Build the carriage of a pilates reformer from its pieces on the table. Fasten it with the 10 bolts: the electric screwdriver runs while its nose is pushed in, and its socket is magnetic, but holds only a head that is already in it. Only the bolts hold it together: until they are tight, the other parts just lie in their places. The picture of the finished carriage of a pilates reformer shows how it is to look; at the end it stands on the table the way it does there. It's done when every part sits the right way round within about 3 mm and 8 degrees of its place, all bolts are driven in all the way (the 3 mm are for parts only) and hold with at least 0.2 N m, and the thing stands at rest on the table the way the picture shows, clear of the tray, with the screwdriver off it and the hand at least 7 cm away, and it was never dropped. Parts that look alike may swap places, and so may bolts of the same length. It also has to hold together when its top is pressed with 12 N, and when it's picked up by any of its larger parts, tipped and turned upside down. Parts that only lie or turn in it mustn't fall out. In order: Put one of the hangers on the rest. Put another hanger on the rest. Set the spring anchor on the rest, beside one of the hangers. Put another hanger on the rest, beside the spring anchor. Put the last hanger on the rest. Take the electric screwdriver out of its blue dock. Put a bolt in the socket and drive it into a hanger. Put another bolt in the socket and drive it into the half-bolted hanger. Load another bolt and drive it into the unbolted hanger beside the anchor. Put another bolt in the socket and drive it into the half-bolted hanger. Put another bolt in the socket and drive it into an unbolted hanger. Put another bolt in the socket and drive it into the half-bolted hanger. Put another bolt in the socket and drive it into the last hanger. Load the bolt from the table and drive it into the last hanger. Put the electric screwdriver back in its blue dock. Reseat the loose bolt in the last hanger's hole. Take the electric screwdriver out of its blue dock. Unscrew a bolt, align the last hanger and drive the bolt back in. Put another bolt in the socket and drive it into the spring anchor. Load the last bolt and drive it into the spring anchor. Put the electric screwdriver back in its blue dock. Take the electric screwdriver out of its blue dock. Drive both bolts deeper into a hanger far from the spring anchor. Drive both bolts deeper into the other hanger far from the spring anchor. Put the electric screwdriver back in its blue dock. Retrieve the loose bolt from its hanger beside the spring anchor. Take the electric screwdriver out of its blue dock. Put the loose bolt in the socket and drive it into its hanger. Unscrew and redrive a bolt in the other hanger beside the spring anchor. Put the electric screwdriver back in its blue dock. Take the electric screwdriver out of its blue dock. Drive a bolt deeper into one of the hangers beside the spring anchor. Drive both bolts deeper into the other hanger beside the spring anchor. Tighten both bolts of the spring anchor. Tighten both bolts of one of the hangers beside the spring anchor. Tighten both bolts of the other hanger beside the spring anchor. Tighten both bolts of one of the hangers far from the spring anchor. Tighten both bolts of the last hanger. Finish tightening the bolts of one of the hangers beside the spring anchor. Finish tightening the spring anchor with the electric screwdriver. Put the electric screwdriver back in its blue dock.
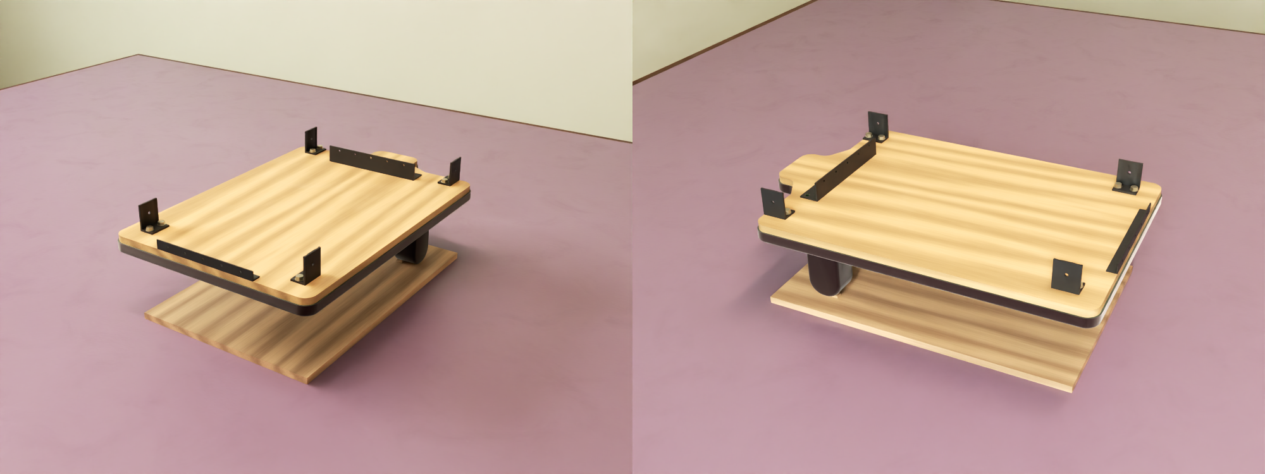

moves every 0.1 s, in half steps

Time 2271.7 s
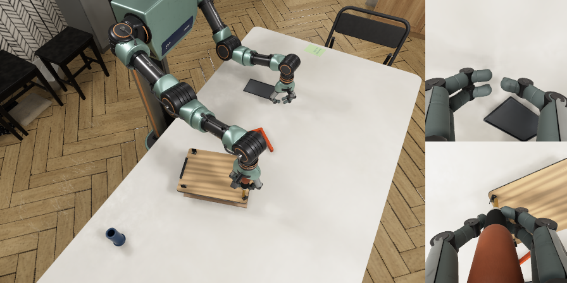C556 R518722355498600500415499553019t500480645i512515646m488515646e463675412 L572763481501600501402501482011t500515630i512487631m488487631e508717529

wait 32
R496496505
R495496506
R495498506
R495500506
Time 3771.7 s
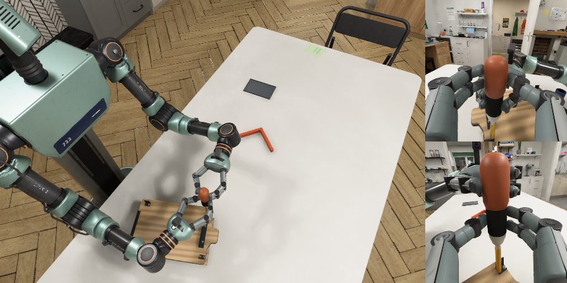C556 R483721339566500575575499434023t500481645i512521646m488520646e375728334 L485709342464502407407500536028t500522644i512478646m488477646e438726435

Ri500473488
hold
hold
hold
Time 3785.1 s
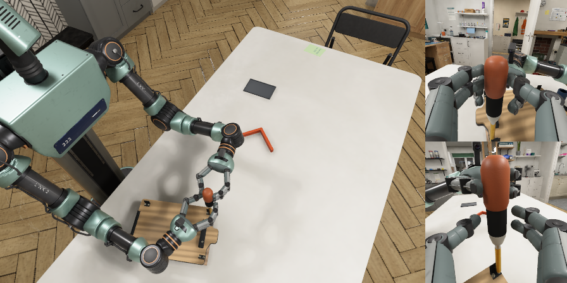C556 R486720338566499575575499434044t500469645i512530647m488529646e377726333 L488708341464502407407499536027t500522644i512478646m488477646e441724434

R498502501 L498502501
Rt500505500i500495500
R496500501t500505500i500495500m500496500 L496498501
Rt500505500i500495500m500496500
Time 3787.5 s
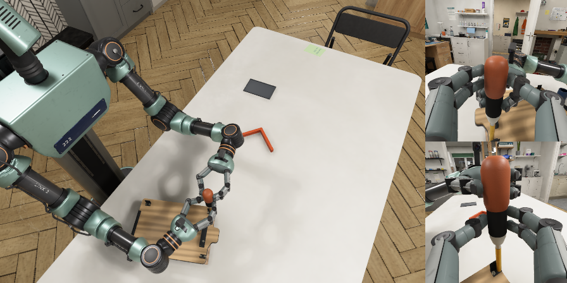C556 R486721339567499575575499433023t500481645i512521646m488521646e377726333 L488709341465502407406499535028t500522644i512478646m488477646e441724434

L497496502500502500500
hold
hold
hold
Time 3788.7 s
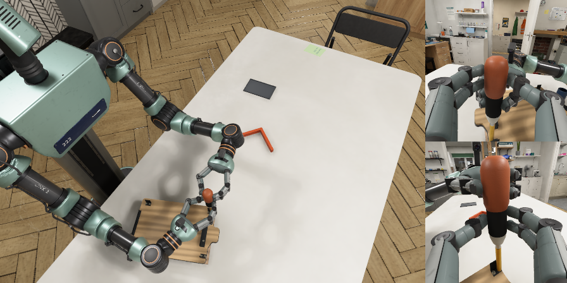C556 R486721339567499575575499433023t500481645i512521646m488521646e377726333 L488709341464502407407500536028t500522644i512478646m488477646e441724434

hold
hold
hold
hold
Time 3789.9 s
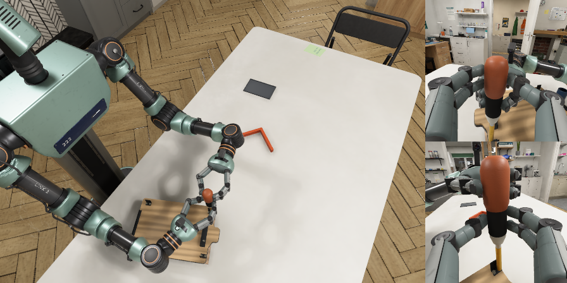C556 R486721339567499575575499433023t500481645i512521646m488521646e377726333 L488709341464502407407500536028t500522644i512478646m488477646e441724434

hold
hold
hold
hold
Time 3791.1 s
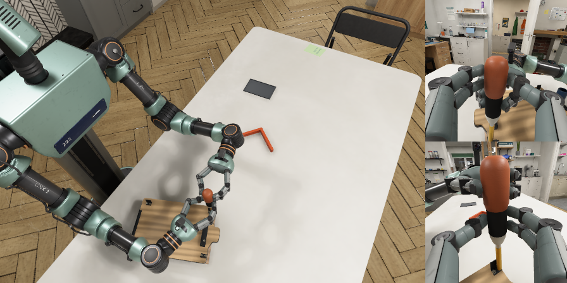C556 R486721339567499575575499433023t500481645i512521646m488521646e377726333 L488709341464502407407500536028t500522644i512478646m488477646e441724434

hold
hold
R496502498 L498500501
R496506498 L498504501
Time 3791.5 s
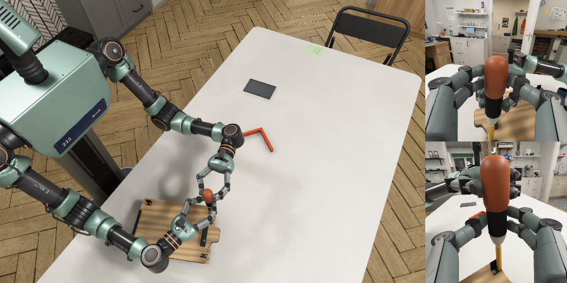C556 R486721339567498575575499433023t500481645i512521646m488521646e377726333 L488709341464502407407500536028t500522644i512478646m488477646e441724434

R496510498 L498508501
R496512498i500472488 L498512501
R496510498
hold
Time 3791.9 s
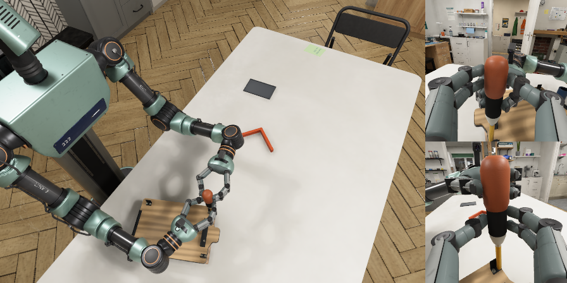C556 R486723339567498575575499433023t500481645i512521646m488521646e377726333 L488711341464502407407500536028t500522644i512478646m488477646e441724434

hold
Li500525490
Ri500471487m500472488 Lm500525490
Rt500529485 Li500523491m500524491
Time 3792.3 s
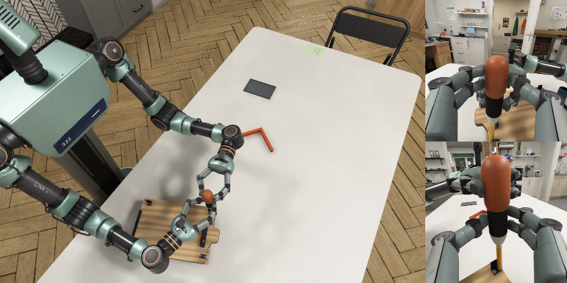C556 R486723339566499575575499434022t500482644i512522647m488522647e378726333 L488711341464502407407500536028t500523645i512479645m488478645e441724434

R499498498 L496496501
R499492498 L497490502t500468484
R499490498t500530484 L498488501m500525490
R497490500m500473488 L498488501
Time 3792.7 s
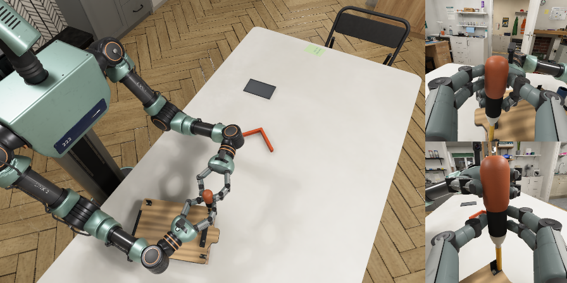C556 R486722338566499575575499434022t500482645i512521647m488521646e377726333 L488710341464502407407499536028t500523645i512478646m488478646e441724434

R497492500 Li500524490
hold
hold
hold
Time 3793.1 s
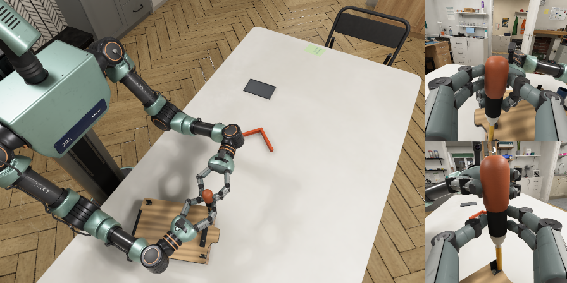C556 R486722338567499575575499433022t500482645i512521647m488521646e377726333 L488710341464502407407500536028t500523645i512478646m488478646e441724434

hold
hold
hold
hold
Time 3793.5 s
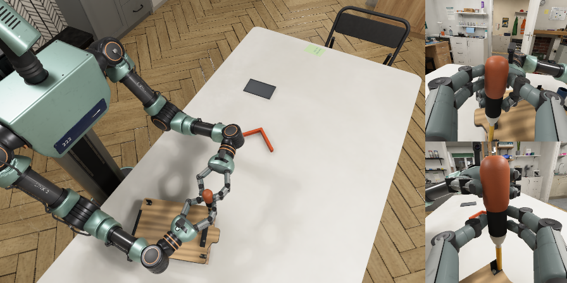C556 R486722338567499575575499433022t500482645i512521647m488521646e377726333 L488710341464502407407500536028t500523645i512478646m488478646e441724434

R497496500500498500500t500518492i500484494m500484494 L497496502500496500500
R499496498500490500500t500502500i500498500m500498500 L496494501500490500500i500524491
R499496498500488500500t500499500i500501500m500501500 L494494502500488500500
Rt500498500i500503500m500503500
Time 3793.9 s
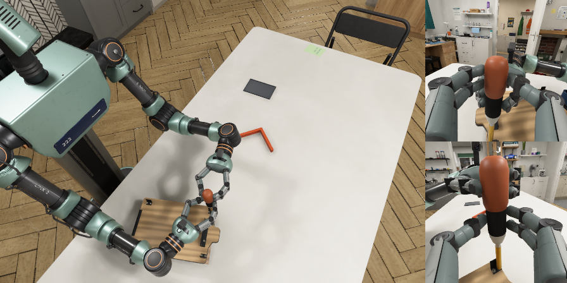C556 R486721338562499578578499438027t500479645i512522647m488522647e380724331 L488709341470502405405500530028t500522644i512478646m488477646e438726435

R496496501t500498499i500504500m500504500 L497494502i500525490
Rt500493500i500507500m500507500
R498494501t500491500 L498494501
hold
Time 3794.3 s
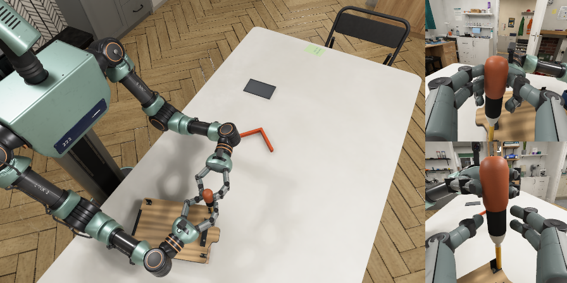C556 R486721338562499578578499438040t500471645i512529647m488529647e380724331 L488709341470502405405500530028t500522644i512478646m488477646e438726435

R497494502m500502500 L496492501
R496494501 L496490501
R496494501
R497492500 L497490500
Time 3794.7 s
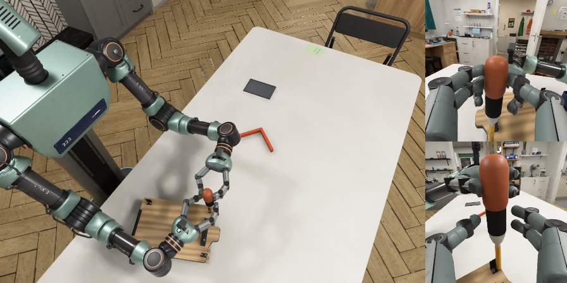C556 R486720338562499578578499438044t500469645i512530647m488530647e380724331 L488708341470502405405500530028t500522644i512478646m488477646e438726435

R498492501 L498492501500502500500
R498492501500504500500 L500492500500504500500
R497492502500508500500 L501494502500506500500
R495492504500508500500 L498492501500508500500
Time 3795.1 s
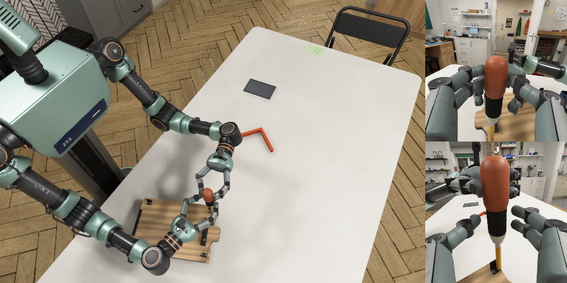C556 R486719338565499576576499435044t500469645i512530647m488530647e379725332 L488707341467502406406500533028t500522644i512478646m488477646e440725434

R497492502502506499500 L497492502500508500500
R497494502502504499500 L498494501
R498496501500502500500
hold
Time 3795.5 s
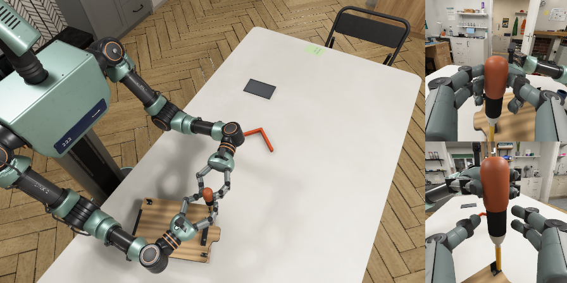C556 R486718338567499574574500433044t500469645i512530647m488530647e378726333 L488707341464502407407499536028t500522644i512478646m488477646e441723434

R498498501
hold
hold
hold
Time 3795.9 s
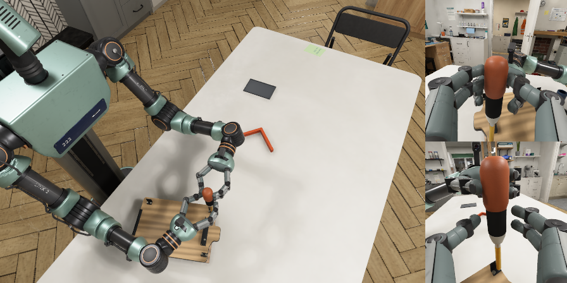C556 R486718338567499575575500433044t500469645i512530647m488530647e378726333 L488707341464502407407499536028t500522644i512478646m488477646e441723434

hold
hold
hold
hold
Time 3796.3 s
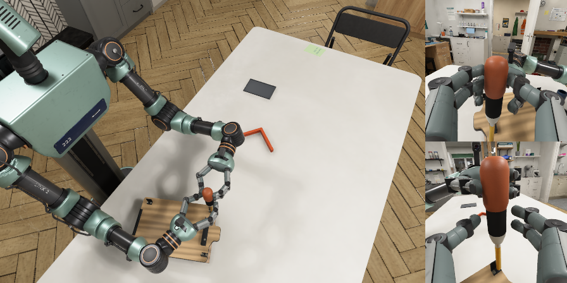C556 R486719338567499575575500433044t500469645i512530647m488530647e378726333 L488707341464502407407499536028t500522644i512478646m488477646e441723434

hold
hold
hold
hold
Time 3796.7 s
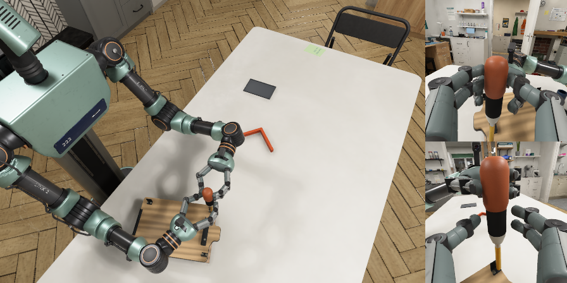C556 R486718338567499575575500433044t500469645i512530647m488530647e378726333 L488707341464502407407499536028t500522644i512478646m488477646e441723434

hold
hold
hold
hold
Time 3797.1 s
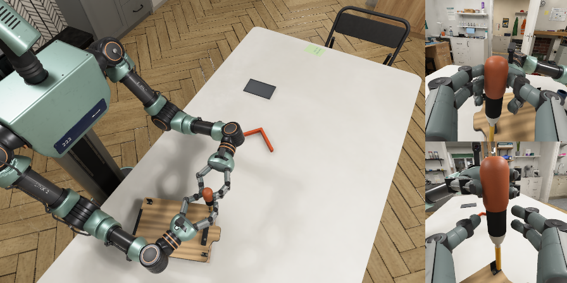C556 R486718338567499575575500433044t500469645i512530647m488530647e378726333 L488707341464502407407499536028t500522644i512478646m488477646e441723434

hold
hold
hold
hold
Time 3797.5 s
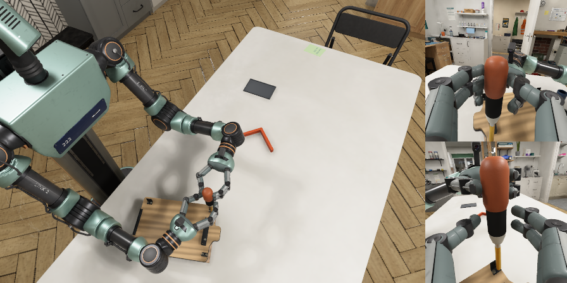C556 R486718338567499575575500433044t500469645i512530647m488530647e378726333 L488707341464502407407499536028t500522644i512478646m488477646e441723434

hold
hold
hold
hold
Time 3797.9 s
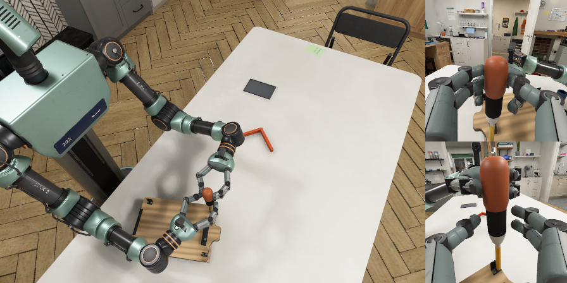C556 R486718338567499575575500433044t500469645i512530647m488530647e378726333 L488707341464502407407499536028t500522644i512478646m488477646e441723434

hold
hold
hold
hold
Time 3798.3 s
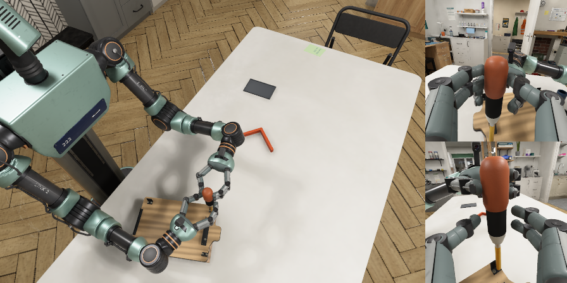C556 R486718338567499575575500433044t500469645i512530647m488530647e378726333 L488707341464502407407499536028t500522644i512478646m488477646e441723434

hold
hold
hold
hold
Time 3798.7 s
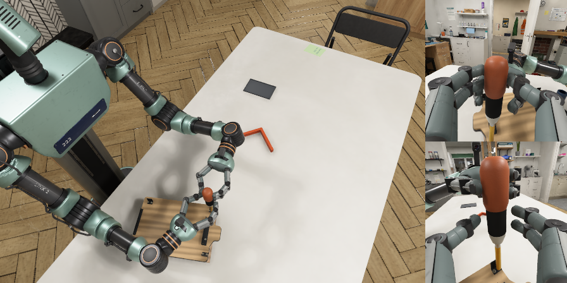C556 R486718338567499575575500433044t500469645i512530647m488530647e378726333 L488707341464502407407499536028t500522644i512478646m488477646e441723434

hold
hold
hold
hold
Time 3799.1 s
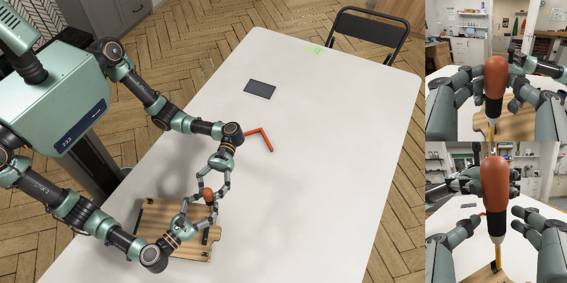C556 R486718338567499575575500433044t500469645i512530647m488530647e378726333 L488707341464502407407499536028t500522644i512478646m488477646e441723434

hold
hold
Lm500526489
hold
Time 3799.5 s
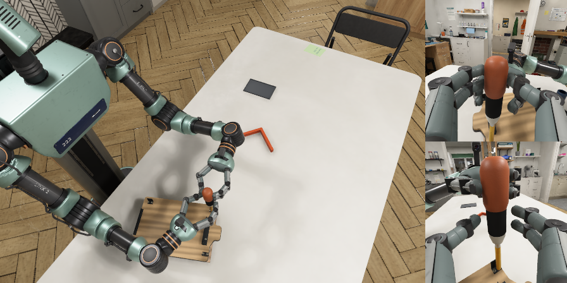C556 R486718338567499575575500433044t500469645i512530647m488530647e378726333 L488707341464502407407499536028t500522644i512478646m488477646e441723434

hold
hold
hold
hold
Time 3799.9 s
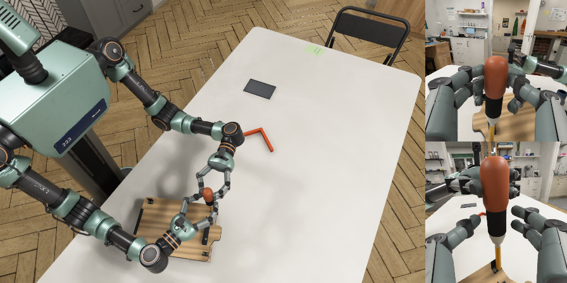C556 R486718338567499575575500433044t500469645i512530647m488530647e378726333 L488707341464502407407499536028t500522644i512478646m488477646e441723434

hold
hold
hold
hold
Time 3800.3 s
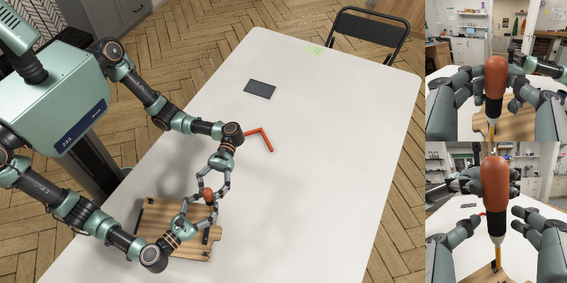C556 R486718338567499575575500433044t500469645i512530647m488530647e378726333 L488707341464502407407499536028t500522644i512478646m488477646e441723434

hold
hold
hold
hold
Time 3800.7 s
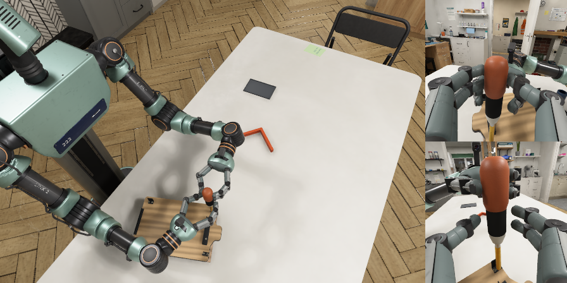C556 R486718338567499575575500433044t500469645i512530647m488530647e378726333 L488707341464502407407499536028t500522644i512478646m488477646e441723434

hold
hold
hold
hold
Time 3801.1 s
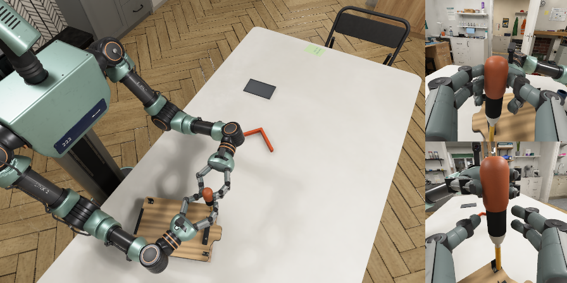C556 R486718338567499575575500433044t500469645i512530647m488530647e378726333 L488707341464502407407499536028t500522644i512478646m488477646e441723434

hold
hold
hold
hold
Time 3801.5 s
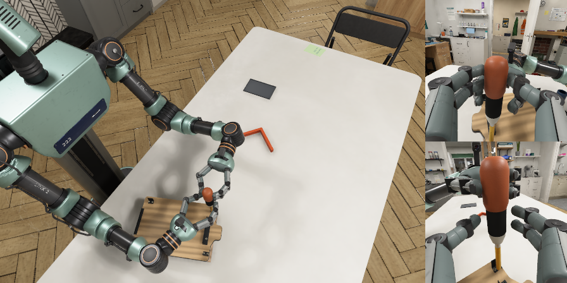C556 R486718338567499575575500433044t500469645i512530647m488530647e378726333 L488707341464502407407499536028t500522644i512478646m488477646e441723434

hold
hold
hold
hold
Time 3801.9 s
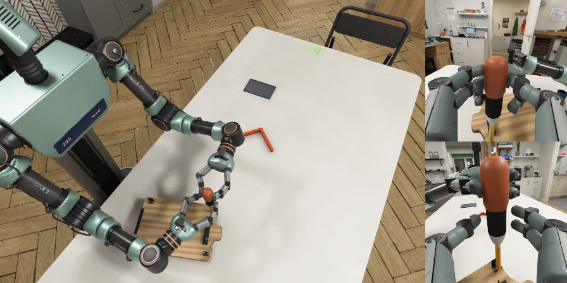C556 R486718338567499575575500433044t500469645i512530647m488530647e378726333 L488707341464502407407499536028t500522644i512478646m488477646e441723434

hold
hold
hold
hold
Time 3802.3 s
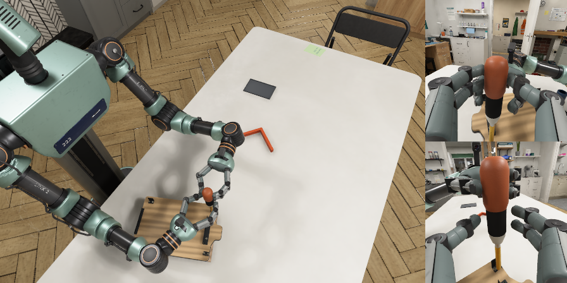C556 R486718338567499575575500433044t500469645i512530647m488530647e378726333 L488707341464502407407499536028t500522644i512478646m488477646e441723434

hold
hold
hold
hold
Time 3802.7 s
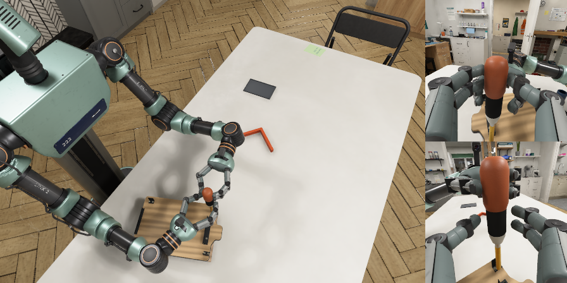C556 R486718338567499575575500433044t500469645i512530647m488530647e378726333 L488707341464502407407499536028t500522644i512478646m488477646e441723434

hold
hold
hold
hold
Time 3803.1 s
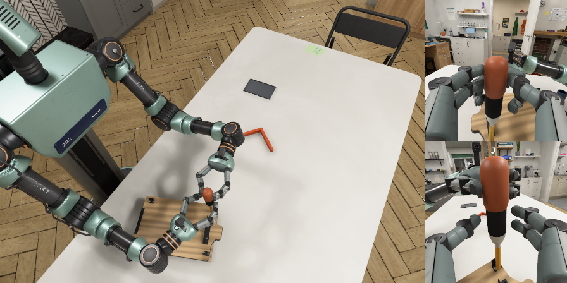C556 R486718338567499575575500433044t500469645i512530647m488530647e378726333 L488707341464502407407499536028t500522644i512478646m488477646e441723434

hold
hold
hold
hold
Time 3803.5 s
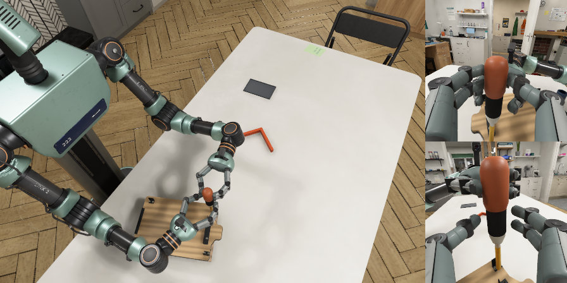C556 R486718338567499575575500433044t500469645i512530647m488530647e378726333 L488707341464502407407499536028t500522644i512478646m488477646e441723434

hold
hold
hold
hold
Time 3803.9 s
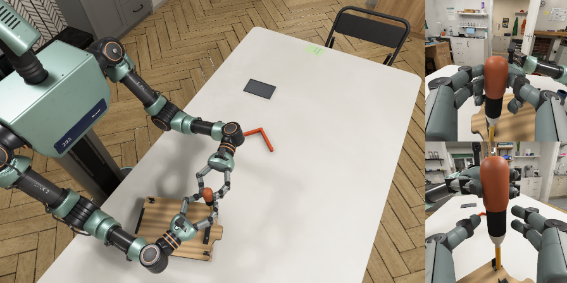C556 R486718338567499575575500433044t500469645i512530647m488530647e378726333 L488707341464502407407499536028t500522644i512478646m488477646e441723434

hold
hold
hold
hold
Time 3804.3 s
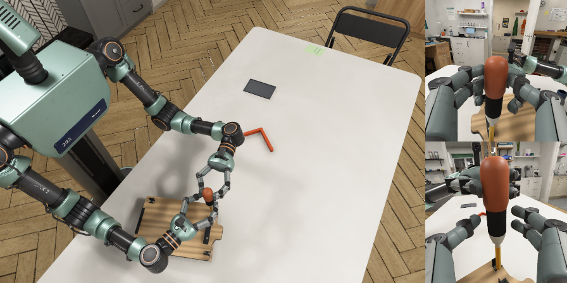C556 R486718338567499575575500433044t500469645i512530647m488530647e378726333 L488707341464502407407499536028t500522644i512478646m488477646e441723434

hold
hold
hold
hold
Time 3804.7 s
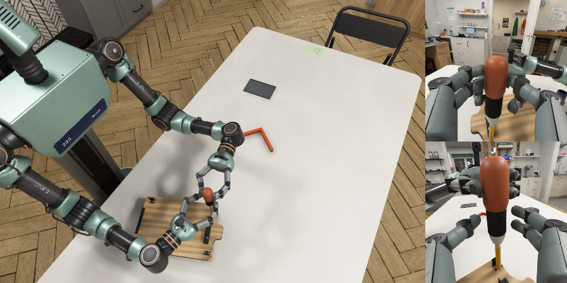C556 R486718338567499575575500433044t500469645i512530647m488530647e378726333 L488707341464502407407499536028t500522644i512478646m488477646e441723434

hold
hold
hold
hold
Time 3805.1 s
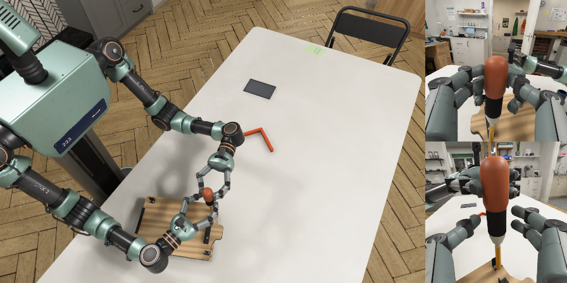C556 R486718338567499575575500433044t500469645i512530647m488530647e378726333 L488707341464502407407499536028t500522644i512478646m488477646e441723434

hold
hold
hold
hold
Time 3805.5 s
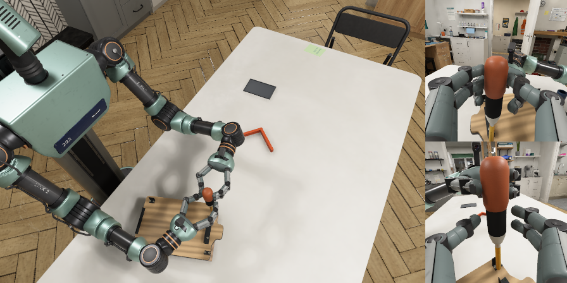C556 R486718338567499575575500433044t500469645i512530647m488530647e378726333 L488707341464502407407499536028t500522644i512478646m488477646e441723434

hold
hold
hold
hold
